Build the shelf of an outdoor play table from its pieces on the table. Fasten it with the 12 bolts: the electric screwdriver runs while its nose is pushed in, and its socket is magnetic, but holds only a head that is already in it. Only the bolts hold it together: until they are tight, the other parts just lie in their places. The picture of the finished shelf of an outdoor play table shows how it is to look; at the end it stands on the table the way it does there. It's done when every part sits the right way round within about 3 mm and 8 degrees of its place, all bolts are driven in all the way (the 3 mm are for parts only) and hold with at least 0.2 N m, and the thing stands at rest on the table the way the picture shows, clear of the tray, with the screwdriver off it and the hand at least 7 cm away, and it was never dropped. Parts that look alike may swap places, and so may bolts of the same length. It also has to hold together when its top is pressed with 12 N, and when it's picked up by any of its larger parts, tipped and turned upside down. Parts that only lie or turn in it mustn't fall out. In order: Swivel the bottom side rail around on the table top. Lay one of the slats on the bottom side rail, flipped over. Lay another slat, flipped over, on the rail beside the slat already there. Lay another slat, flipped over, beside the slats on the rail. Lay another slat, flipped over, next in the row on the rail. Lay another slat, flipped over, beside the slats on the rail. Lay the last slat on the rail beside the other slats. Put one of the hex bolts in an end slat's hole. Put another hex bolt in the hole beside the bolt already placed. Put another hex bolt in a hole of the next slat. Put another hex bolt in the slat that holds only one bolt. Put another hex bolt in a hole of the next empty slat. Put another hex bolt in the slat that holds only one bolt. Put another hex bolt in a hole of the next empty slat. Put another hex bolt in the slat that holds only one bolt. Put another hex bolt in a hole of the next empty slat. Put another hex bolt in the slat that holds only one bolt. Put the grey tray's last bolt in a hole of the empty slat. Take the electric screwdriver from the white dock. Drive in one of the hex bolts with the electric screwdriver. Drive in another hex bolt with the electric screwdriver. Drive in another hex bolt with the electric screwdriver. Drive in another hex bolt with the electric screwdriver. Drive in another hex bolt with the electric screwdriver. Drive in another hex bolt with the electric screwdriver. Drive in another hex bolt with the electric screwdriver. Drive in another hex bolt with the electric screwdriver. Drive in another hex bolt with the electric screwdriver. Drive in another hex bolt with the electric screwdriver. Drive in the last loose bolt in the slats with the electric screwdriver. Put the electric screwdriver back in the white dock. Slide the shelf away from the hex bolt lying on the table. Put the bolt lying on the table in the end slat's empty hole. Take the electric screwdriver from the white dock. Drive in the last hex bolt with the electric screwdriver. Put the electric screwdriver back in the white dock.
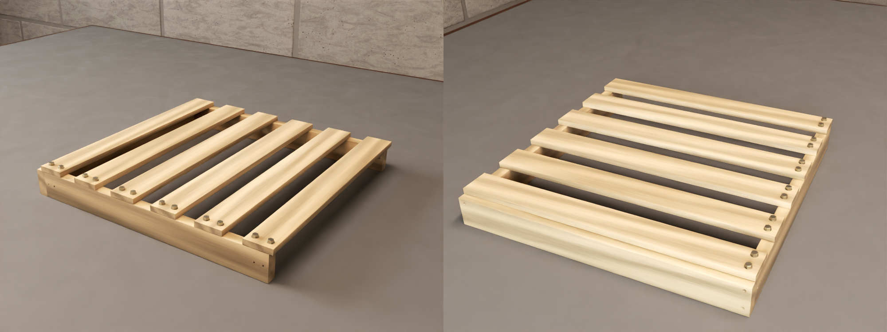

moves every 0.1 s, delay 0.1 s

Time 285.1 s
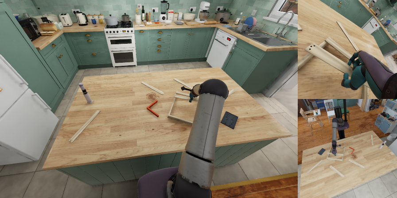C545 R591678427500600500532500595016t516525607i517567608m506545563r490543556l478542551e562573333

R500503499500500501500
R500507499501499502500
R500512499501499503500
R500515499502499504500
R500516499
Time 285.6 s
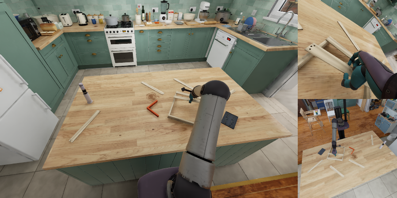C545 R590682427497600501531500595016t516525607i517567608m506545563r490543556l478542551e566575333

R500515499
R500513499
R499509500
R500506499
hold
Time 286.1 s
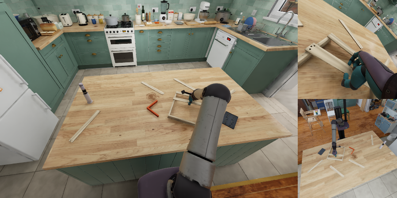C545 R590688427495600502531500595016t516525607i517567608m506545563r490543556l478542551e568579334

R500500499
Ri502489495
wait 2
Ri502488495
hold
Rt500506498i501493498
Rt500501500i500499500
Rt500498500i500502500
Rt500496500i500504500
Rt499492501i499509499m500499502r500499502l500499501
Rt499493500i499508499m500500506r500498504l501498503
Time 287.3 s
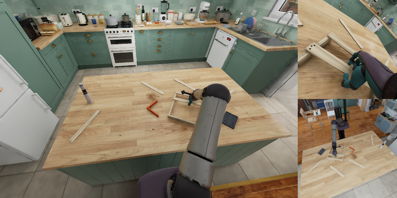C545 R591688427495600502531500595021t516522607i517570608m506544563r490543556l478542551e568579335

Rt500497499i499505499m500499508r501496505l501498506
Ri500501500m500499507r500499506l501498504
Rm500500505r500500504l500500502
Rt500501500i500499500m500500503r500501503l500500502
Rr500500502
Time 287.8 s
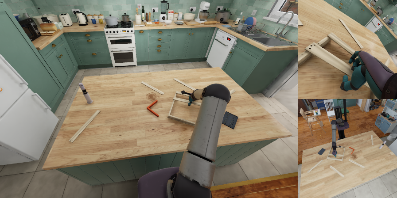C545 R591688427495600502531500595028t516517606i516577608m506543572r490541563l479539556e568579335

Rm500500501r500500502
Rl500500502
Rr500500501
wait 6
R500496499
R500492499
R500486499
R500481499
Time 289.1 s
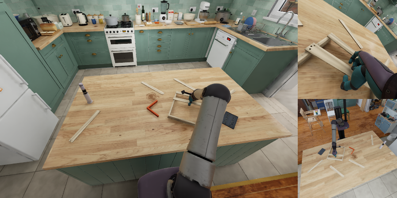C545 R587686429495600502531500595027t516518607i516576607m506543574r490541566l478539560e565577335

R500479499
R500480499
R500484499
R499489499
hold
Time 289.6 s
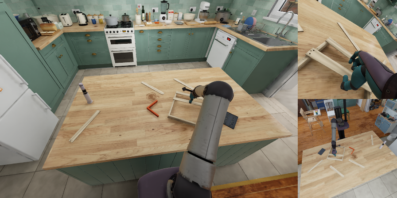C545 R591679427495600502531500595027t516518607i516576607m506543574r490541566l478539560e567573332

hold
R500499500
hold
hold
hold
Rt501499502i500502504
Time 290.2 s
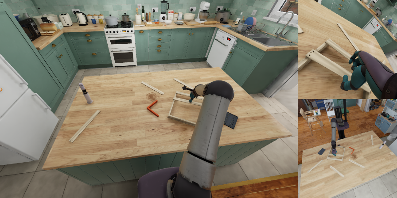C545 R591678428495600502531500595027t516518607i516576608m506543574r490541566l478539560e567573332

Rt501493511i498510513
Rt501483516i498521516
Rt499475513i500522511
Rt499478506i501517503
Rt499488501
Rt499495499i500503499
